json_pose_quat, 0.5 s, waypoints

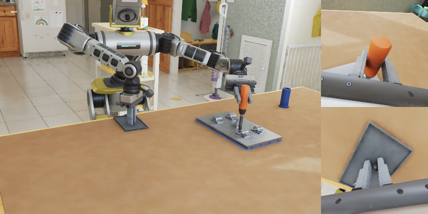R 506 -92 775, 0 0 -100, 76 -65 0, 15. L 732 265 911, 87 -31 -38, -34 -94 0, 30. Base. Camera 1709 -435 1285, -88 34 -34, 34 94 4
{"right": {"position": [0.506, -0.092, 0.775], "rotation": [0.000, 0.907, 0.421, 0.002], "gripper": 0.015}, "left": {"position": [0.732, 0.265, 0.911], "rotation": [0.094, 0.818, -0.142, 0.550], "gripper": 0.030}, "base": [0.000, 0.000, 0.000]}

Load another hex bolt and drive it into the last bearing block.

{"right": {"position": [0.500, -0.103, 0.787], "rotation": [-0.001, 0.910, 0.415, -0.001], "gripper": 0.022}, "left": {"position": [0.733, 0.264, 0.901], "rotation": [0.095, 0.821, -0.142, 0.546], "gripper": 0.020}}
